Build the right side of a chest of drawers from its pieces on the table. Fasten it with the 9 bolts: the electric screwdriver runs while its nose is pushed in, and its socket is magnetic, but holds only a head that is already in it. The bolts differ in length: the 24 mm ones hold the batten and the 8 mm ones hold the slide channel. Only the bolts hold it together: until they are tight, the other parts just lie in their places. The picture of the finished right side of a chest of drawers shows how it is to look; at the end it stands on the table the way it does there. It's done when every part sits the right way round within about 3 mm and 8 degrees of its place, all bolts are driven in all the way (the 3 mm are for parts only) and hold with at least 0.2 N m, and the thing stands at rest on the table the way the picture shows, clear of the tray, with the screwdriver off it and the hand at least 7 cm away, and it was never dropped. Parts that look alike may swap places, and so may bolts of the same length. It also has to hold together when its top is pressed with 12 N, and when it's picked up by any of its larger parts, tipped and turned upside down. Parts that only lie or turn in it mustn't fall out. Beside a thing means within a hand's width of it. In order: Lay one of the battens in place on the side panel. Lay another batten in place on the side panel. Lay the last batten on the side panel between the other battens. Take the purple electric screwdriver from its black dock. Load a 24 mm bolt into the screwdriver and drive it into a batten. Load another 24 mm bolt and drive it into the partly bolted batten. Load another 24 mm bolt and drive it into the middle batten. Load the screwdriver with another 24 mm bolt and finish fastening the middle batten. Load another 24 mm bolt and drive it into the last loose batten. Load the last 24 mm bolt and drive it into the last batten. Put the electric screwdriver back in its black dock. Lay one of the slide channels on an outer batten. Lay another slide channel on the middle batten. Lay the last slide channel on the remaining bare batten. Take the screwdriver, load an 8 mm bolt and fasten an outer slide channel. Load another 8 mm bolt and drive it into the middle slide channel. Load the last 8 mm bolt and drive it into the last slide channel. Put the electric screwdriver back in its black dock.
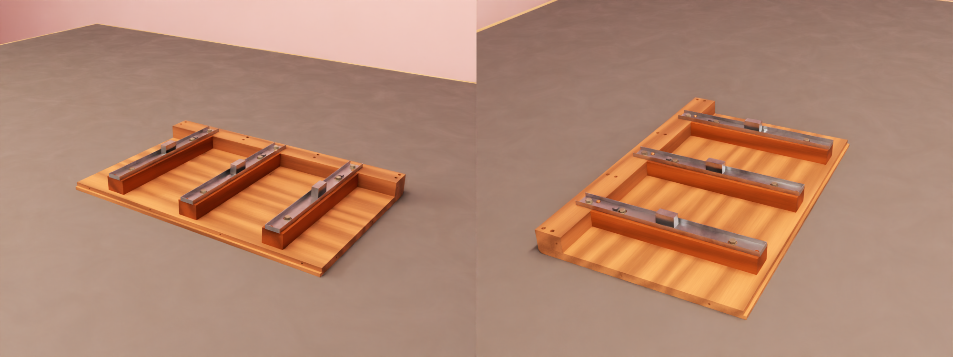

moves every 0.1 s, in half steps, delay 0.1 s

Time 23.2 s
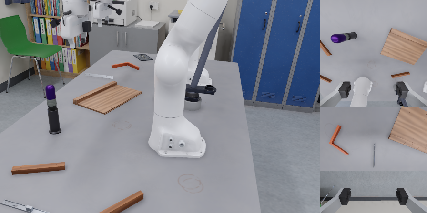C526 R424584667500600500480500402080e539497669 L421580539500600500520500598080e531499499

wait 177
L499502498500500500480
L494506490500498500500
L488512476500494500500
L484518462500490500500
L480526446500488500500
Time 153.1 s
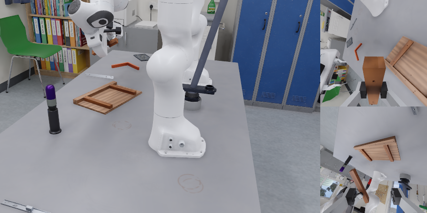C526 R431601652507575434585530543060e528499672 L440597608536569563516563424022e497499509

R540532601521540469500 L500522485469470477500
R538534600521542469500 L503532488463464475500
R536534600521544471500 L505538491462460474500
R535532597522544473500 L503538490462456474500
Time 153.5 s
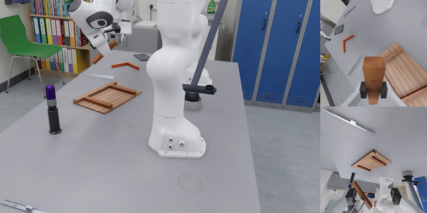C526 R440608673506582444598504517060e531498673 L440602605535576554544538418022e497500510

R534532599522546475500 L501536490461454476500
R532534601522546475500 L501534488460452478500
R536536602521548477500 L503536488460452478500
R539534598521548479500 L507538490462452481500
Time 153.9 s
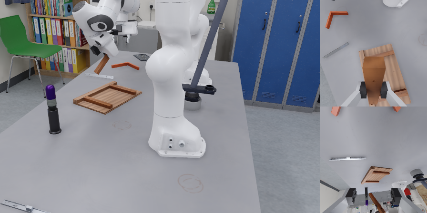C526 R447614694505589454597485482060e532498675 L440610603533585542574504433022e494501512

R541532597520548481500 L505538489461450483500
R540532599520548481500 L503536490463448485500
R540532601519550483500 L501536490462448487500
R537532604521550483500 L503536490462448489500
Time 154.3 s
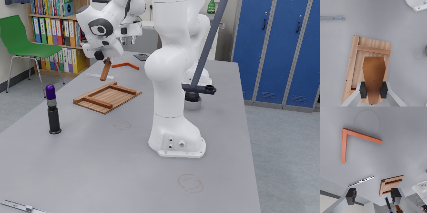C526 R456621714504594465581477446060e531499680 L441618600531591529592479468022e491502514

R537534604521552485500 L503536490463448492500
R534534601520552487500 L503536490465448492500
R536534602520552489500 L501538488464446494500
R537530604519552491500 L502538486464446496500
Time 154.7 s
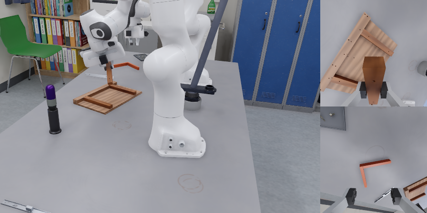C526 R464628736503597477552479417060e529500687 L441625598528595515594470513022e487504518

R537528604519552493500e495514546 L501536488465446500500
R537530598518552495500 L501534490466446503500
R537532596518552495500 L502534492468446503500
R538530594518550497500 L502536492468446503500
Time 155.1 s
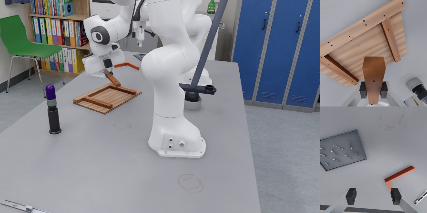C526 R472634757501599488515488402060e528503696 L442633596525597501580479557022e484507522

R529526579515542498500 L502540492472454504500
R521520564513534499500 L502542494477462506500
R514516546510524501500 L502546494482472505500
R510510532508516502500 L499550496488480505500
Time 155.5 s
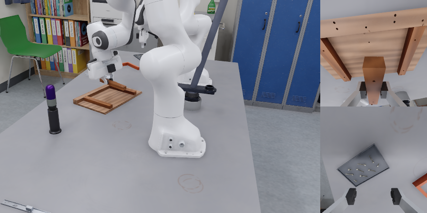C526 R478639773501600497485498401060e525507704 L442642594523597489557495582022e482511528

R504506516504508501500 L499544496495490503500
L499536496498496501500
L501524498
R500500500 L502516499
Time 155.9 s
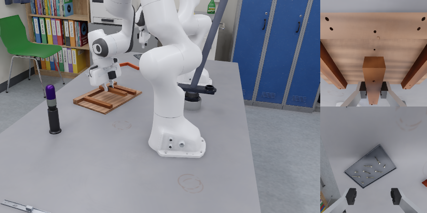C526 R479640776500600500480500402060e525509706 L442651593522596486551500586022e478515533

L502506501
hold
hold
hold
hold
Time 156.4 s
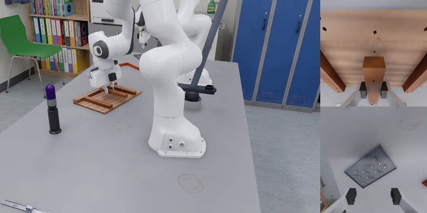C526 R479640776500600500480500402060e525509706 L442652593522597487551500586022e477516534

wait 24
L497500503
L492500506
L490504507501498498500
L487508509
L489510509
